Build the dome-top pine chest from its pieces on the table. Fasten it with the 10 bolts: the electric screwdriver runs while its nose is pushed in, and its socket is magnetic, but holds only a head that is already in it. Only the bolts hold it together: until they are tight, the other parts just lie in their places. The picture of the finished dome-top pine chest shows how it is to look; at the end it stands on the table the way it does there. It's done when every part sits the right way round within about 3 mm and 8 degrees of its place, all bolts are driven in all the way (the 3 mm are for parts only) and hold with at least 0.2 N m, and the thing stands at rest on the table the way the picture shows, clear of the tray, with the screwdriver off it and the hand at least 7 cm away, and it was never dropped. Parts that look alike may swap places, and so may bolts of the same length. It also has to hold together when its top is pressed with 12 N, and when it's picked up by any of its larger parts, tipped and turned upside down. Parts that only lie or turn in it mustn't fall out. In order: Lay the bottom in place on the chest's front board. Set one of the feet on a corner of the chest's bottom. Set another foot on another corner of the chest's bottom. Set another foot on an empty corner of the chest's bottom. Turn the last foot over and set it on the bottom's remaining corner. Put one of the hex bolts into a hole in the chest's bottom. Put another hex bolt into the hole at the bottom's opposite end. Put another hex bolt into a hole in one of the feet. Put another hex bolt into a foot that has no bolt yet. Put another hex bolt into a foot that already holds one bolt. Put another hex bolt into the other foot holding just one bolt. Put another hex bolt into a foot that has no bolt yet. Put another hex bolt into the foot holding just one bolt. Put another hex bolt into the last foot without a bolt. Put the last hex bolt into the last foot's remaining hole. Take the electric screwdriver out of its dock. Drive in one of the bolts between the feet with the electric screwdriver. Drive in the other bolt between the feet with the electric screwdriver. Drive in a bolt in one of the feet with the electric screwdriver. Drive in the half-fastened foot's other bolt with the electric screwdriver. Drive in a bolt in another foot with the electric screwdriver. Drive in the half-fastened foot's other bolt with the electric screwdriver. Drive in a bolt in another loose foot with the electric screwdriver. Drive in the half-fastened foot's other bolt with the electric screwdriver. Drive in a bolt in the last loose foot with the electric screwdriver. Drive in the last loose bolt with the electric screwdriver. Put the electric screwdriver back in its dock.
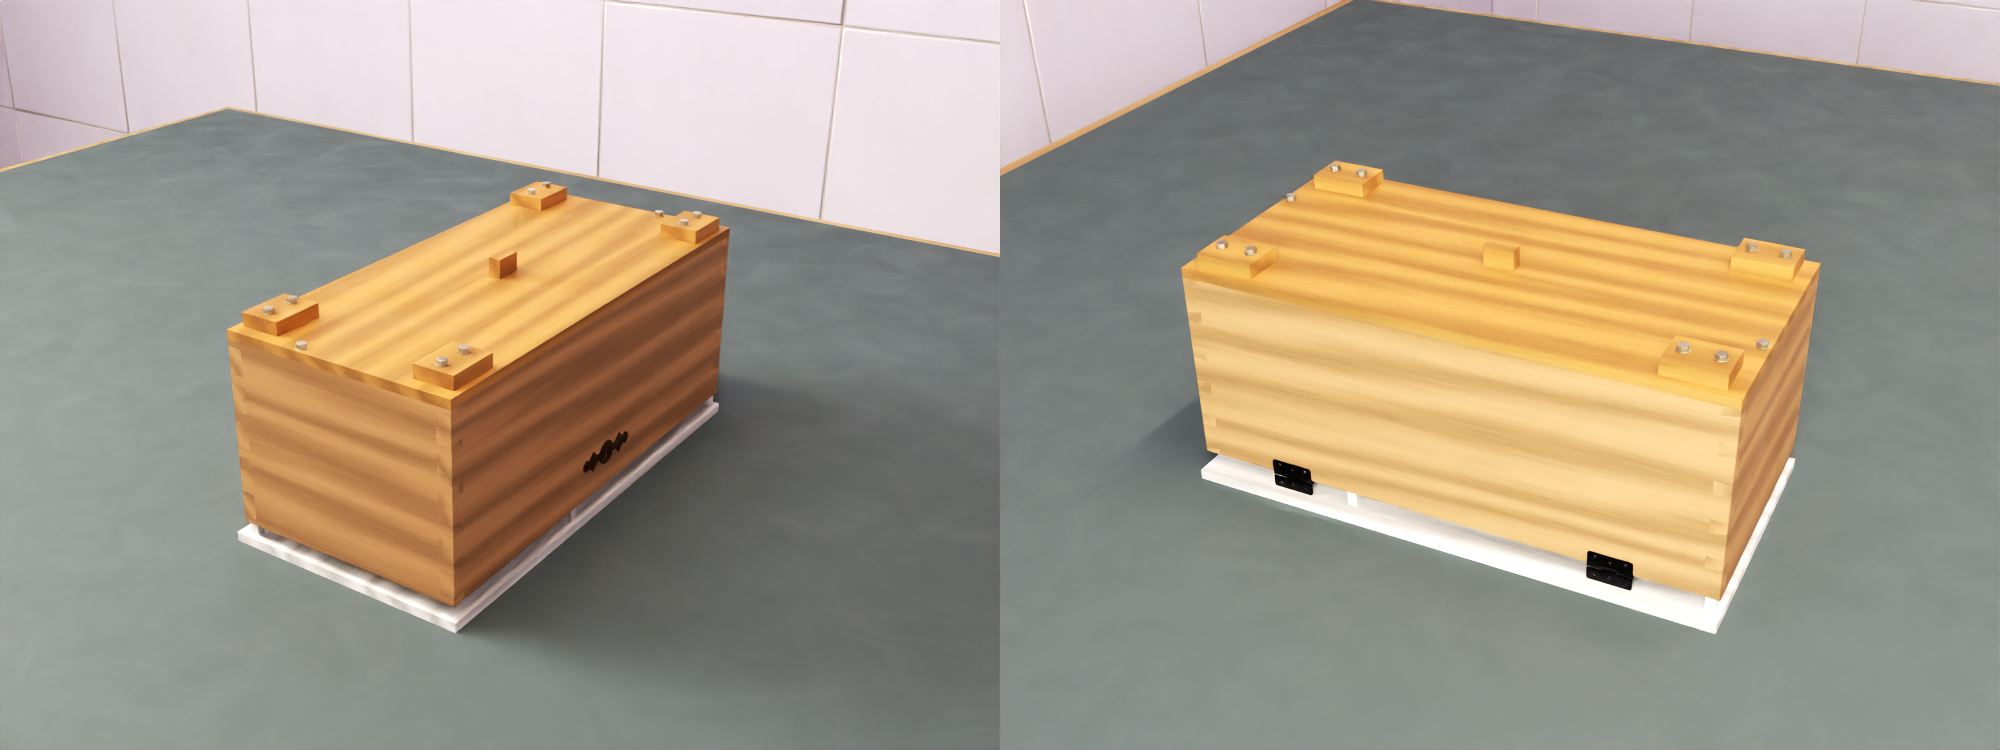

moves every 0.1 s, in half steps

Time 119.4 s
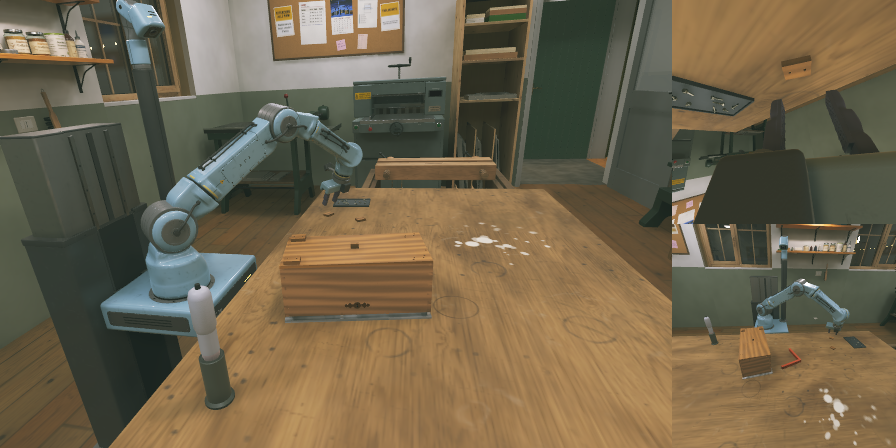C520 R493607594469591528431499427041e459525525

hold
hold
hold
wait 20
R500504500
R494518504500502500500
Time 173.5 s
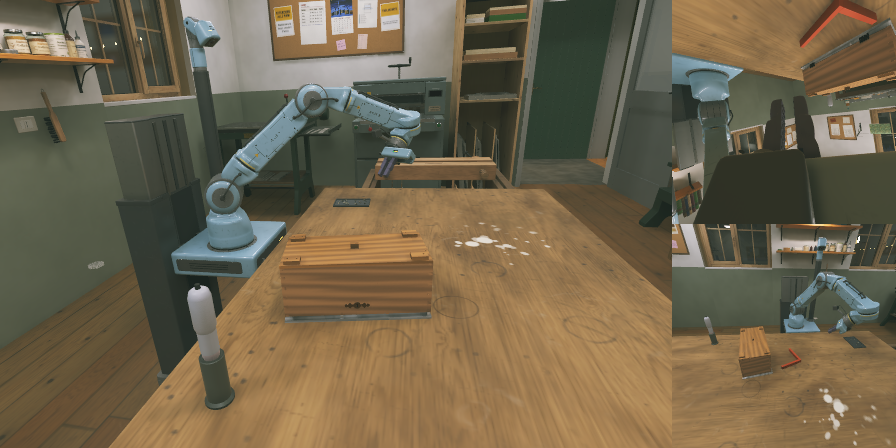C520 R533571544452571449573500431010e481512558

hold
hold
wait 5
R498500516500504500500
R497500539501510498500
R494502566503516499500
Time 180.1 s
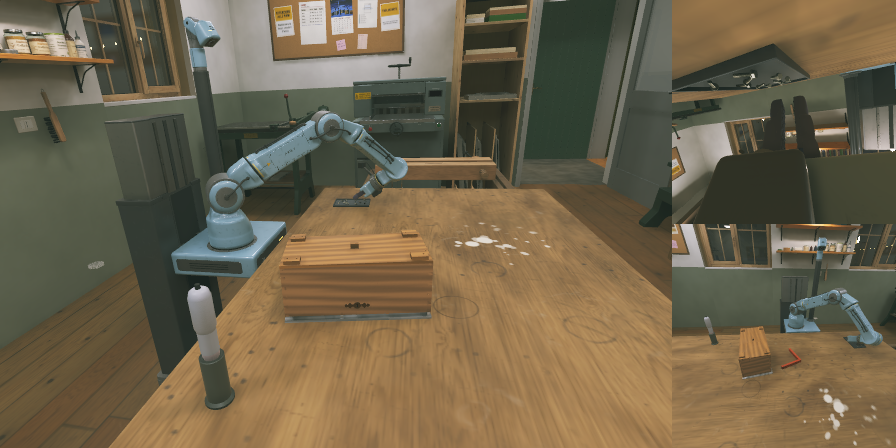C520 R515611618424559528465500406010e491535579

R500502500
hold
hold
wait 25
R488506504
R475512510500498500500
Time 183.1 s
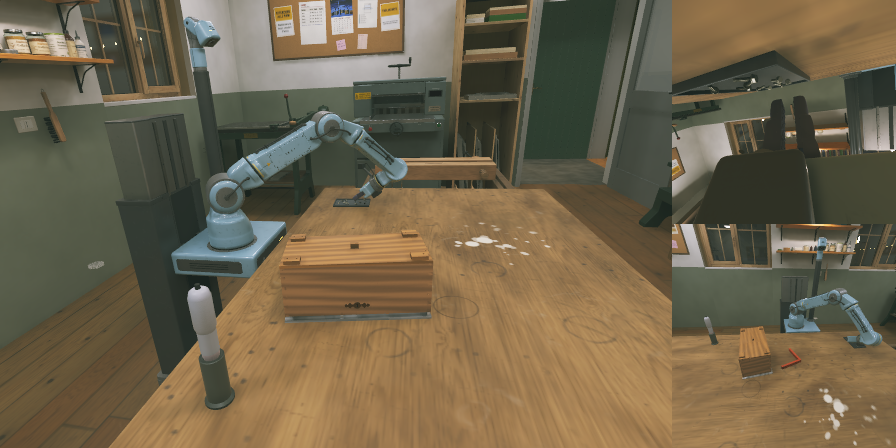C520 R514612619424559528465500406010e491535579

R468514512
R467518510
R476516507
R490512505
R495510502
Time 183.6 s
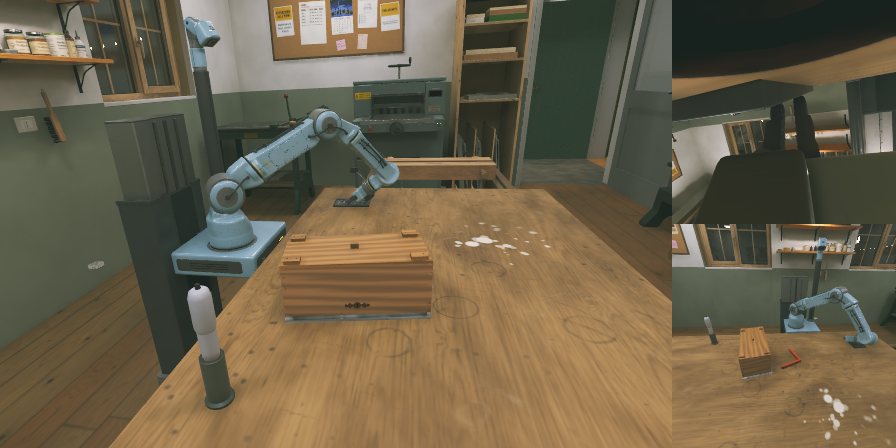C520 R508616621424559527466500406010e489533582

R497510501
hold
hold
hold
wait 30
R500504500500500500495
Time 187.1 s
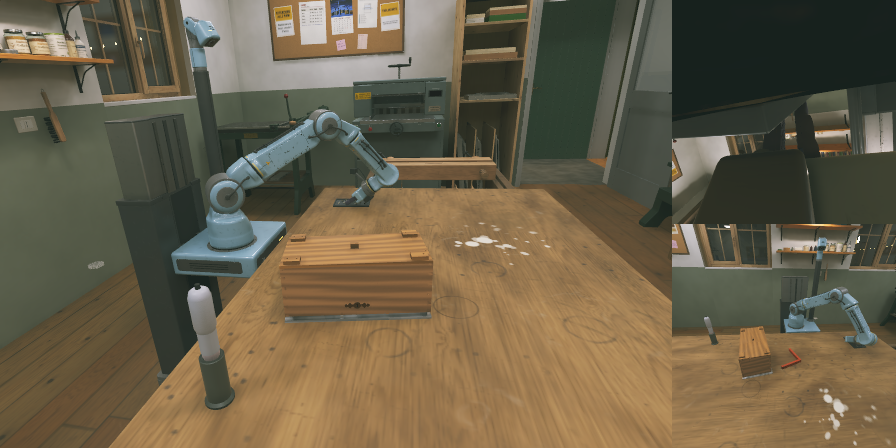C520 R507617621424559527466500406010e489534582

R500504500500500500495
R500504500500500500495
hold
hold
hold
R501492498
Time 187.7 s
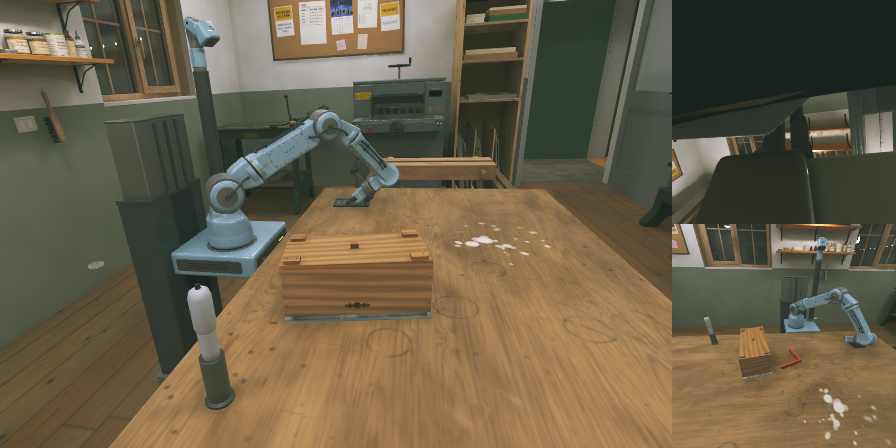C520 R507617621424558527466500406006e489534582

R499474496499500497500
R493456476497500490500
R486448449495502483500
R483446428492504480500
R484446420491504478500
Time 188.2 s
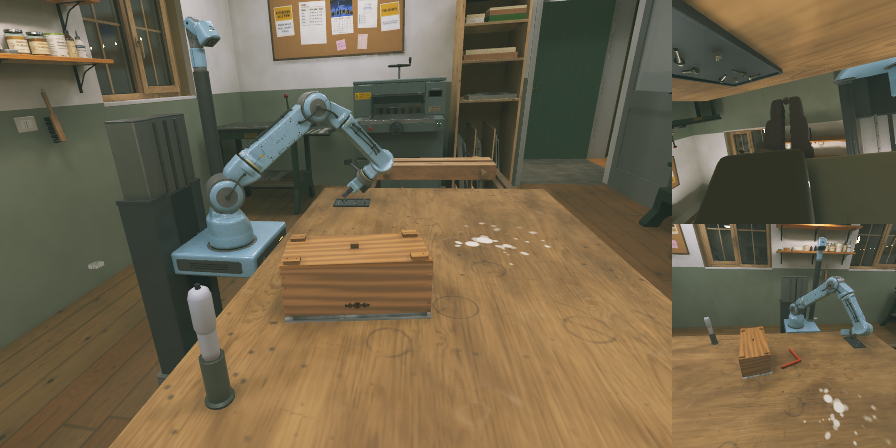C520 R505606611431567526464500407006e481519577

R484444418490502475500e434418470
R486438414490502475500
R483436416489504477500
R483440416489504477500
R482440419489502477500
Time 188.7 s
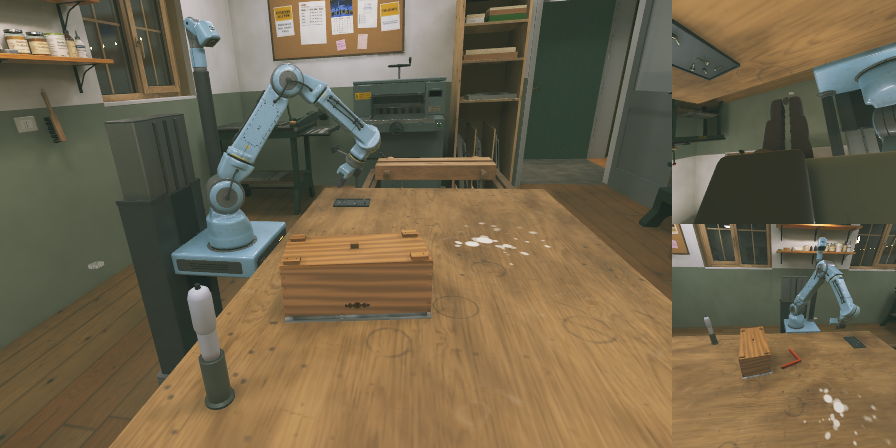C520 R500590588449583522461500408006e462498567

R482438419489502477500
R484438420489504477500
R484438418489504477500
R481442415489502477500
R478450412489502477500
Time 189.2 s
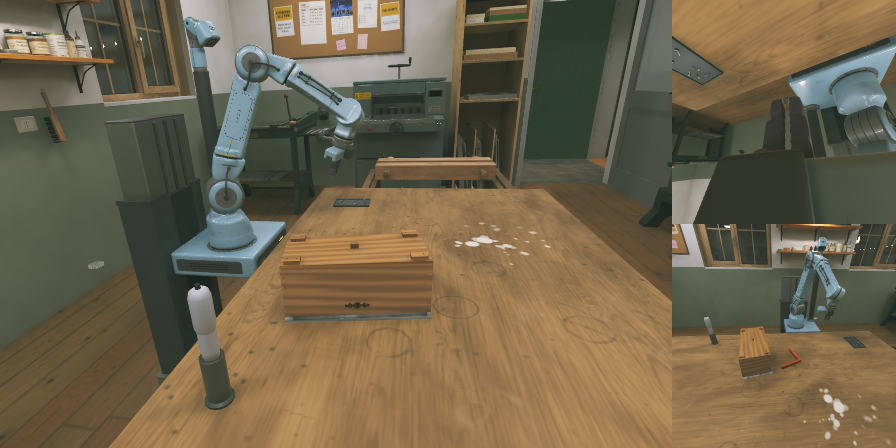C520 R495573566470594514459500409006e440485555

R479466408488504479500
R481480404490504481500
R479490402491502484500
R478494401491502484500
R479498402491502484500
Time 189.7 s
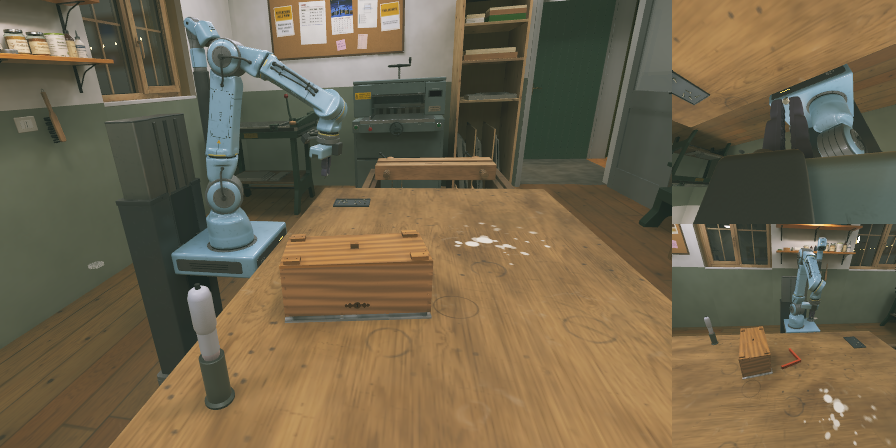C520 R489567537489599505456500410006e424480547

R478500399491502484500
R478502399491504484500
R476502400491504484500
R476502400491502484500
R474502400491502484500
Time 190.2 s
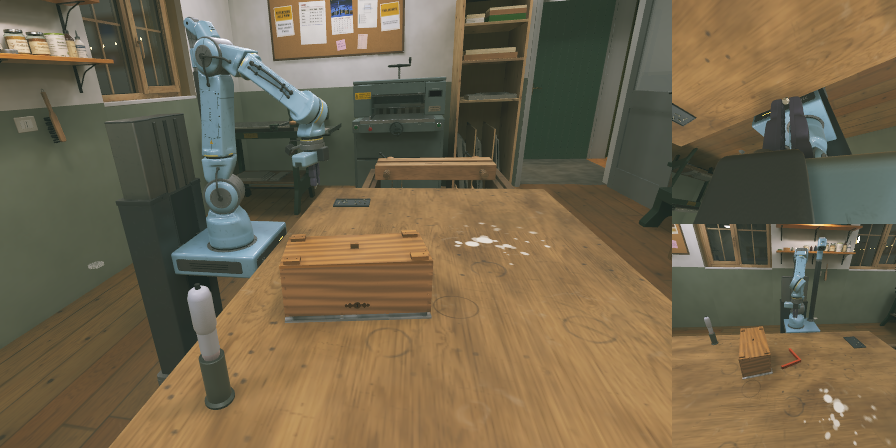C520 R483568509505600498454500411006e416479542

R476500400491502484500
R478498401491504484500
R479500402489504483500
R478504399489502483500
R478508401490502481500
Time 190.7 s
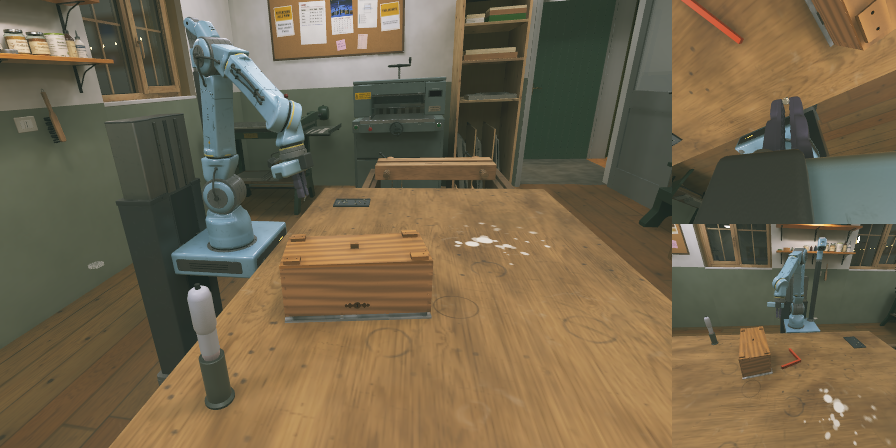C520 R477568481520597489452500412006e416479539

R478514401490504481500
R477516403490504481500
R481518404488504481500
R480518406488504481500
R481516410489502483500e542514453
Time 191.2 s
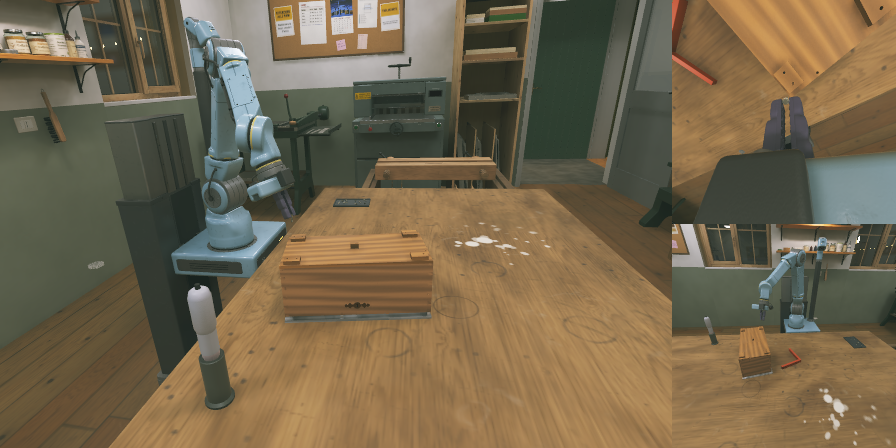C520 R471572458534592479449500414006e426482531

R487518430492502487500
R495524460
R497522484
R501510496
R502502501498500499500
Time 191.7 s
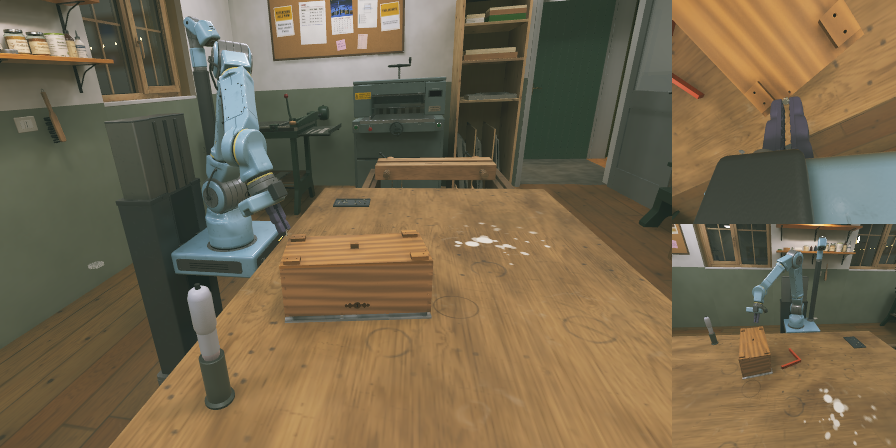C520 R469577447539589476448500414006e432484523

R502500501
hold
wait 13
R501506498
R499518496
R498526493
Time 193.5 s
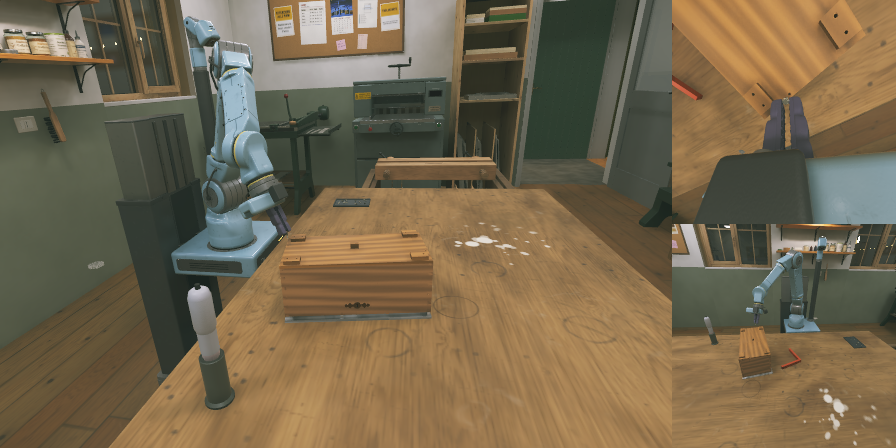C520 R469578447540588475448499414006e432485522

R499520496
R501514498
R503510499
R503508499
hold
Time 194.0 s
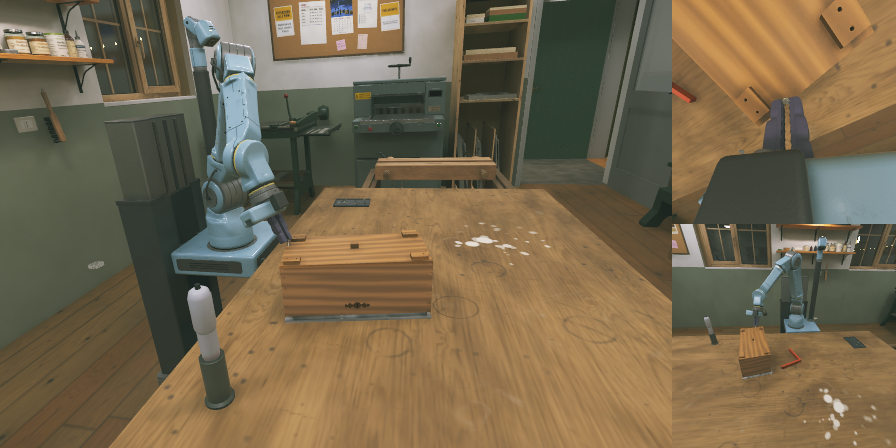C520 R469583446540588475448499414006e434486520

hold
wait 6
R500500500
R502498501
hold
R499498502
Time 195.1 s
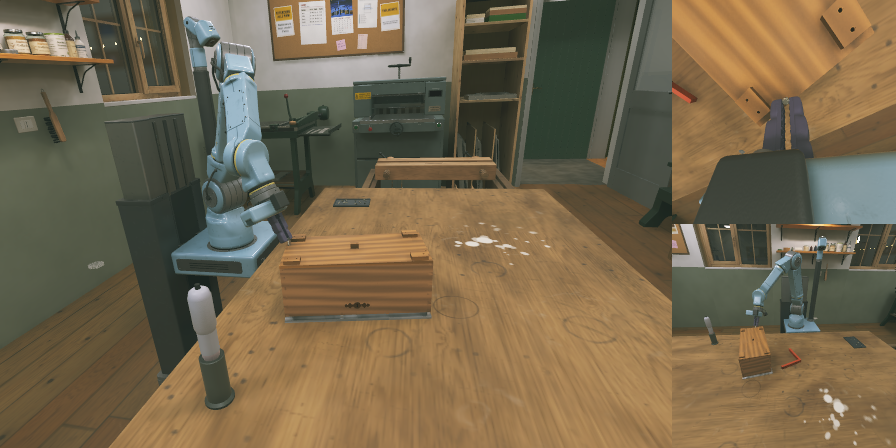C520 R470583446540588475448499414006e434486520

R497500501
R499504502
hold
R500502500
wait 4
R500502500
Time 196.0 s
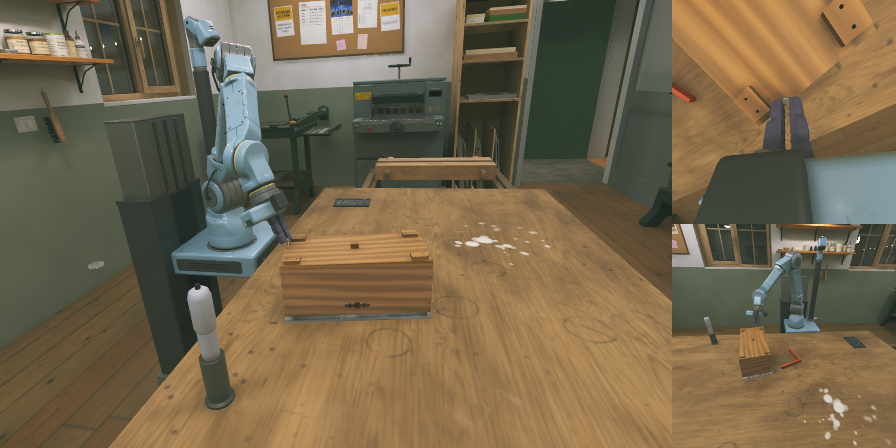C520 R469583446540588475448499414006e434486520

hold
R500502500
hold
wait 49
R500502500
R500504500500500500505
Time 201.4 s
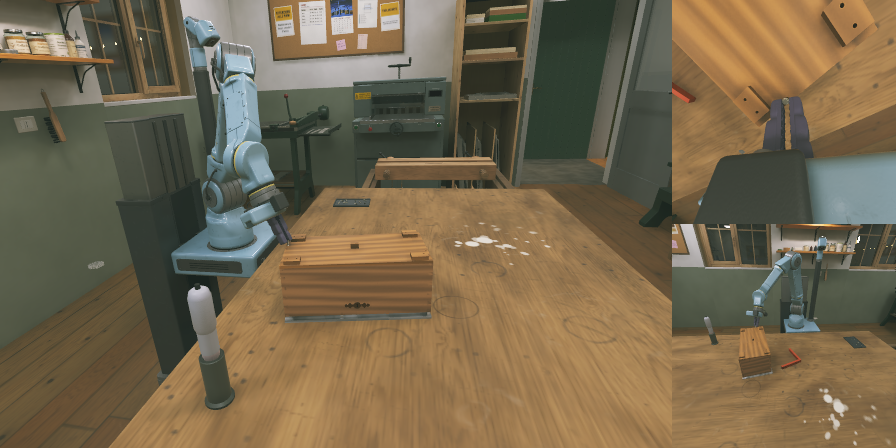C520 R469584446540588475448499414006e434486520

R500504500
hold
hold
R501500503
R504486508
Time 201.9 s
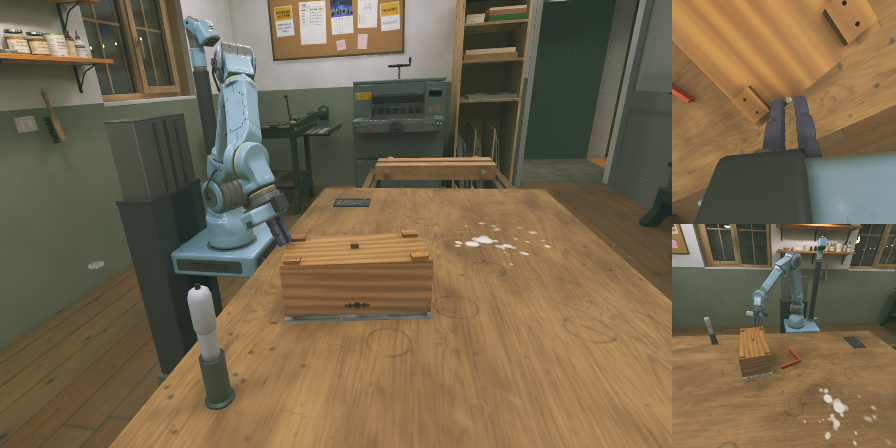C520 R469584447540589476448500414011e434486519

R506470513502502501500
R514470539506504506500
R525484573508504513500
R529494593509506516500
R526498596511506517500
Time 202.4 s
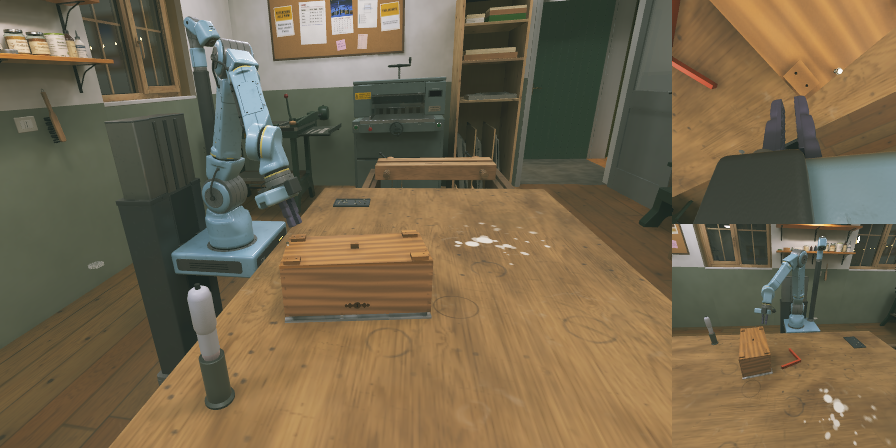C520 R475579463530593480445500417011e431482531

R527498598513506517500
R531494600513506517500
R531496600512508519500
R531502600512508519500
R530504602515506518500
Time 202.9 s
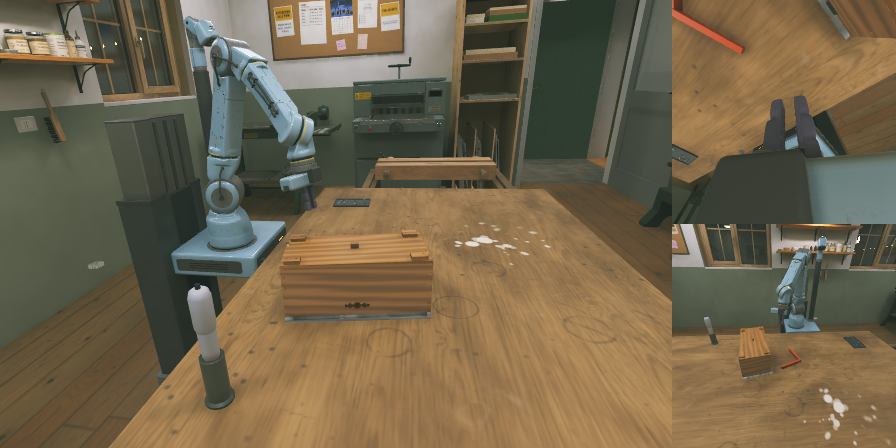C520 R482578488515598488440499420011e427481541

R530504602515506518500
R532506602515506518500
R534510603517508519500e534510531
R534516601517508519500
R535524599517508519500
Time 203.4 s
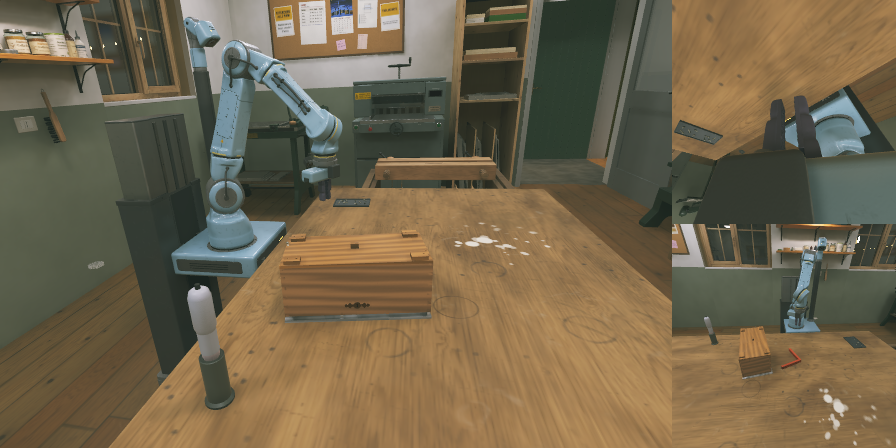C520 R490580515498600501434499425011e434482549

R535530599519508519500
R536532602521508520500
R536532604521508520500
R532532602521508518500
R531530600521508518500e556532534
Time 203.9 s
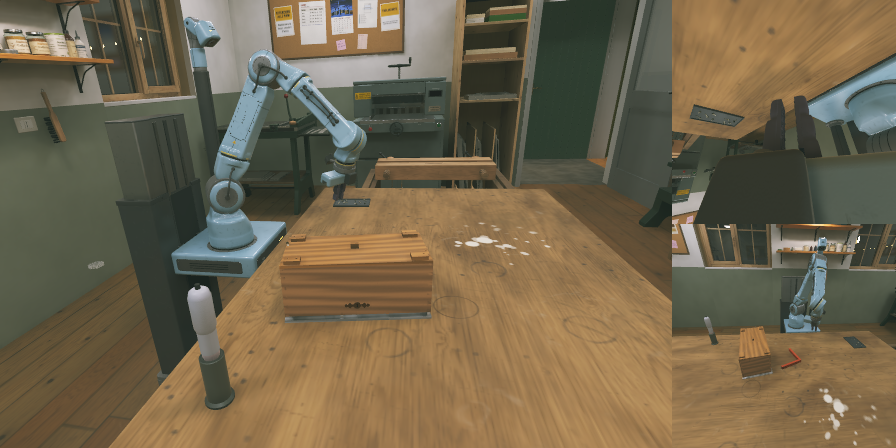C520 R499588543480596519429499430011e450489558

R531530598521510518500
R531530598521510518500
R530528595522508516500
R531528598524508517500
R533528599524510517500
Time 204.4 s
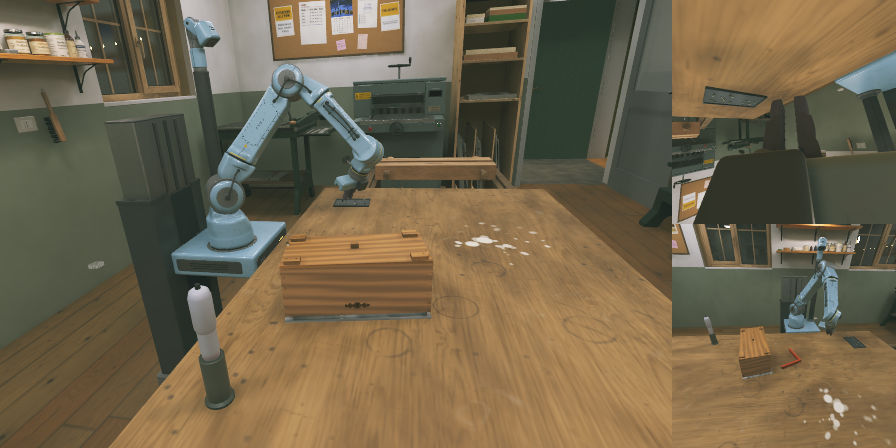C520 R507596570467586539423499436011e464499566

R535528599522510516500e553548531
R539530601523508514500
R539530601524508515500
R538528596524510515500
R534526590523510512500
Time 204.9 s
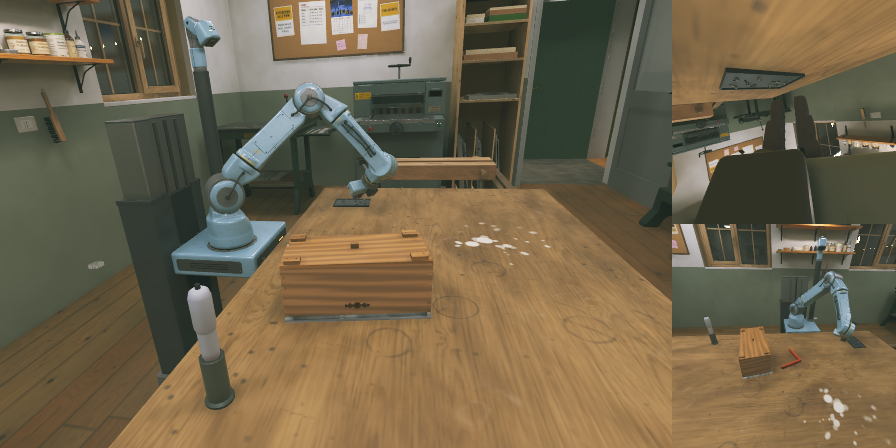C520 R518605600458568560418499443011e478513573

R530522585521510512500
R524522566518508510500
R514526539511504506500
R507524517
hold
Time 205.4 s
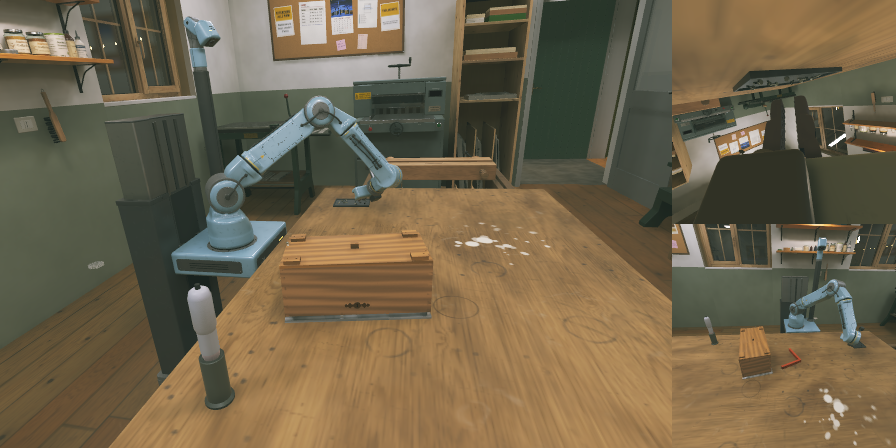C520 R522611612456559568416499446011e485524577

hold
hold
hold
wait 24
R499502504e497502508
R491508514
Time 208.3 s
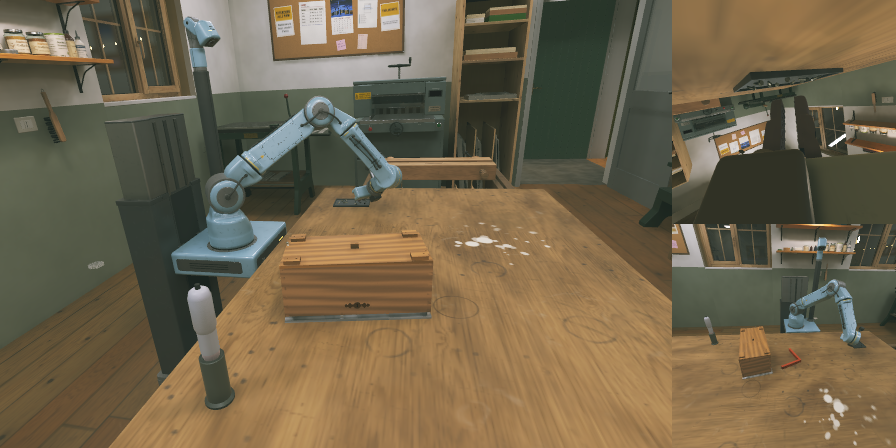C520 R521611613457559568415500447011e485524577

R483516526
R479520531
R481522531
R487518519
R495514509
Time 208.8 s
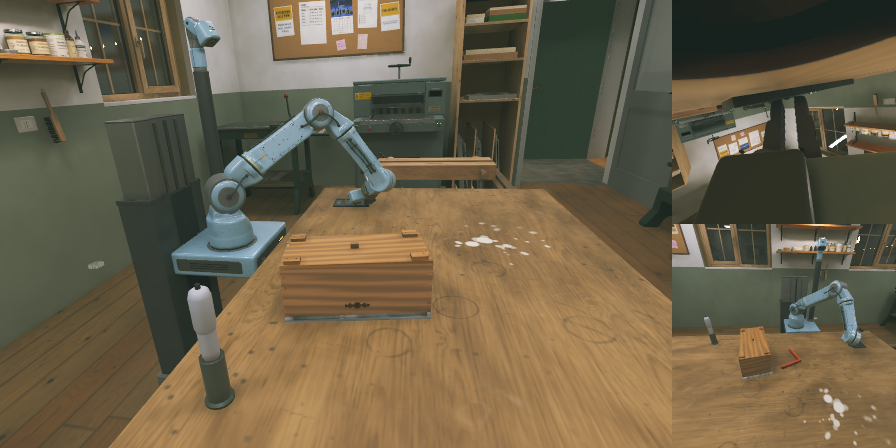C520 R517616619457559568415499447011e484525583

R499510504
R499508502
hold
hold
R500504500500500500500
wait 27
R500504500500500500494
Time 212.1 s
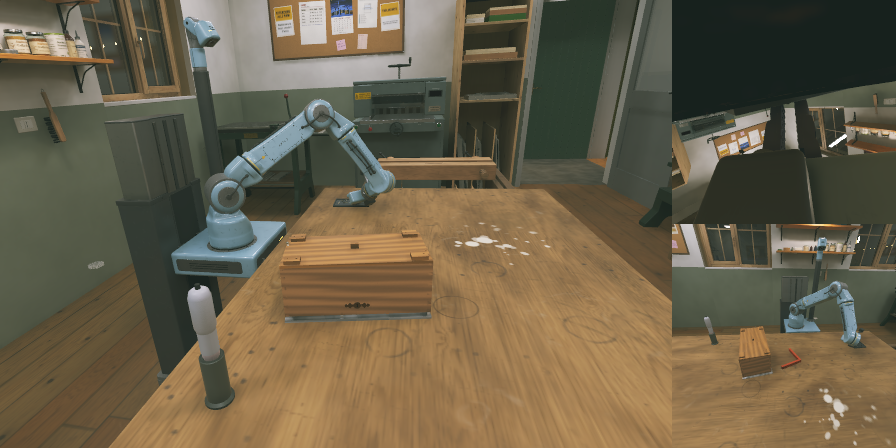C520 R517617620457559568415500447011e484526583

R500504500500500500494
R500504500500500500491
hold
hold
hold
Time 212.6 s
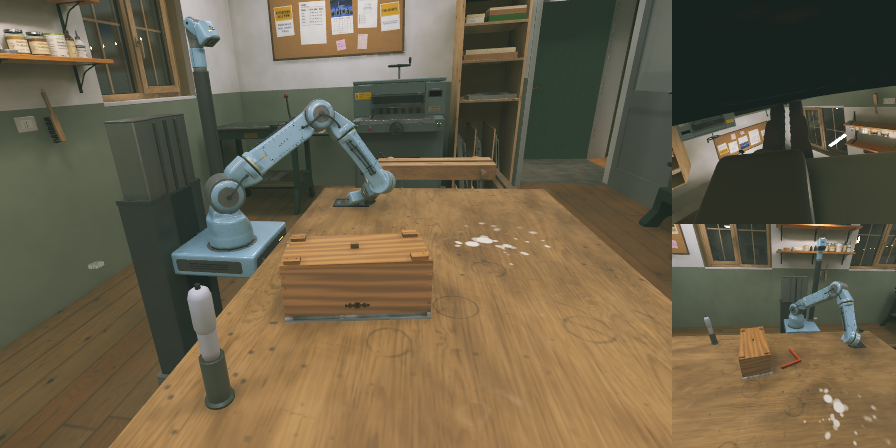C520 R517617620457558569415500447006e484526582

R501496498498500499500
R500480494496500499500
R501458479495502496500
R507442450488502492500
R512436424481500489500e463444479
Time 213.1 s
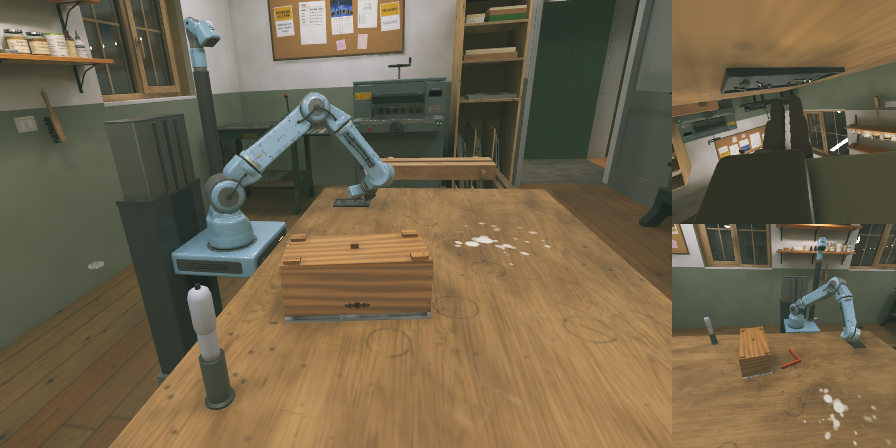C520 R517611616459562567415500448006e480519580

R513438415479500488500
R511444415477500488500
R510446412477500488500
R510442410477500486500
R515442410477500486500
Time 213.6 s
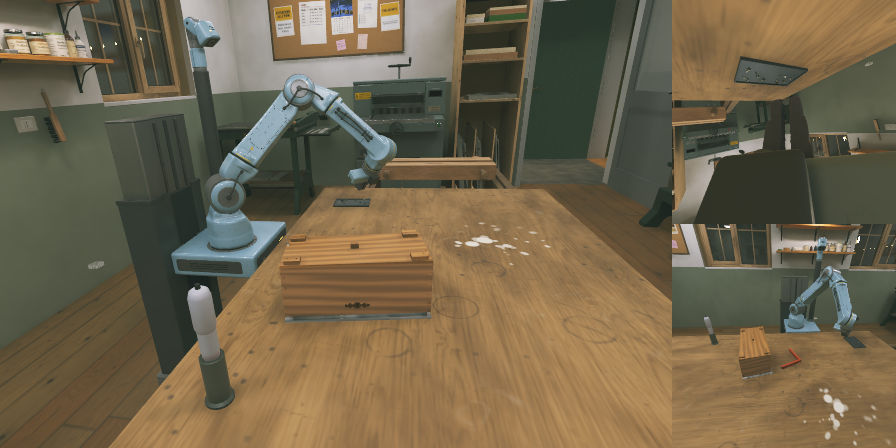C520 R521593590469580551415500448006e470505573

R515444410477500488500
R514444412477502488500
R515440416477502488500e470474483
R517436417477500488500
R519440416479500488500
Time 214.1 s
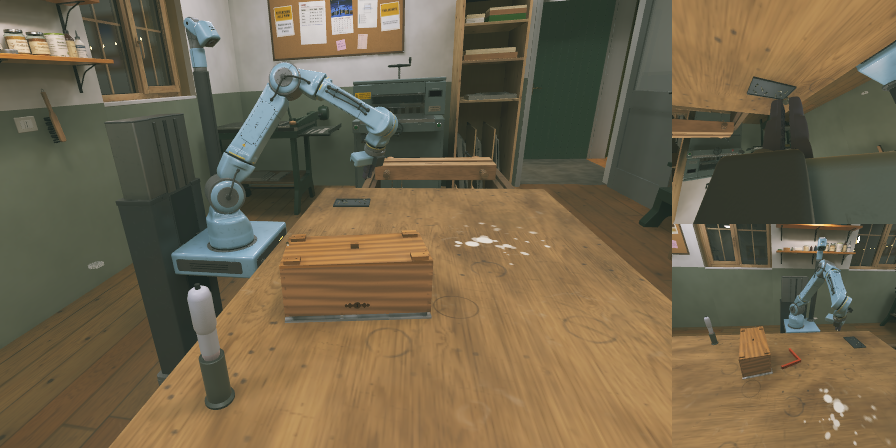C520 R524578569479591535414500449006e462497566

R516448406479502486500
R514462401479502486500
R514478393481500489500
R516490389482500491500
R513496390484500492500e516506478
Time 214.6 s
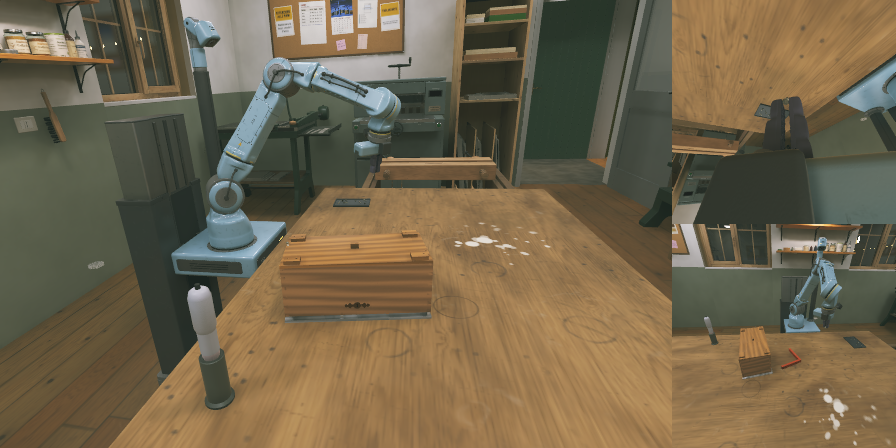C520 R529567538490598515414500449006e460495558

R512498394484500490500
R515502391482502490500
R515504391482502490500
R514504395484500490500
R512504398484500490500
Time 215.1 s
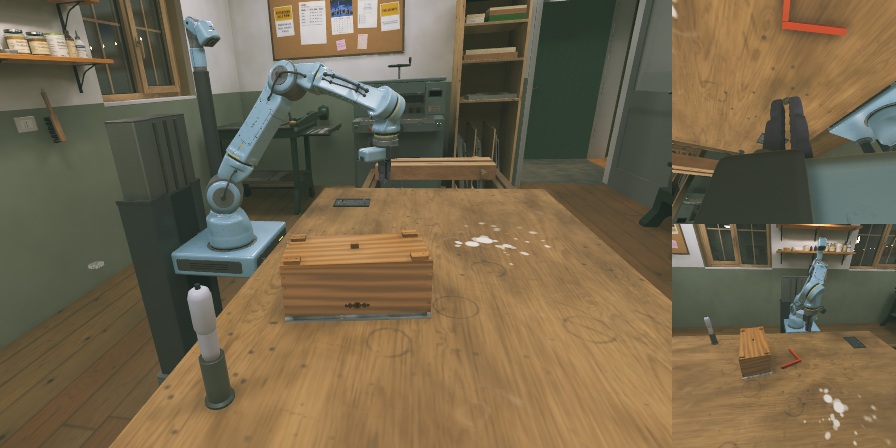C520 R533567509499600501414500450006e466498551

R513506396484502490500
R513504396484502490500
R514502395482502491500
R516500395482500491500e527524465
R517500391482500490500
